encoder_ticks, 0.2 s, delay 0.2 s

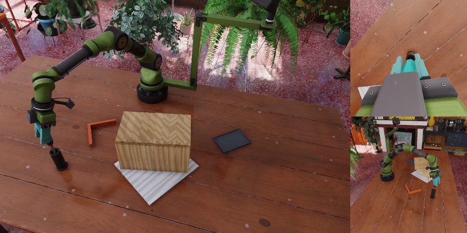R joints 13 42 -13 60 -14 70 -11, 568 -219 195, 29 -18 -94, -52 -85 0, 32. Camera 1028 377 887, -70 -17 -70, -25 97 2
2195,2522,1903,2728,1890,2841,1923,32

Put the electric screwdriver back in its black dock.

2195,2539,1911,2791,1920,2745,1954,0
